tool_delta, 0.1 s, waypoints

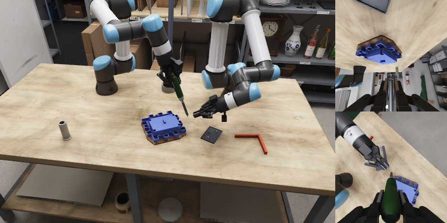R 30 574 985, 34 94 -5, -73 23 -64, 30. L 147 741 965, -85 52 12, -15 -1 -99, 11. Camera 917, 0 60 80, 100 0 0

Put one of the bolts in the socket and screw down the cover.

R490481523485483500480 L522488494502527510500
